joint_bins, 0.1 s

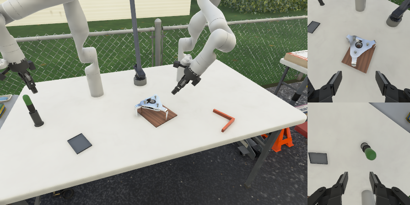R joints -1 28 73 103 -27 74 21, 301 -613 240, -3 6 -100, -86 -50 0, 51. L joints 9 41 -7 74 -24 84 -53, 488 85 214, -38 -39 -84, -71 70 0, 76. Camera 1204 -267 679, -78 24 -58, 30 95 0

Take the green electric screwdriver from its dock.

119 128 125 126 126 125 134 151 128 128 128 128 128 128 128 225
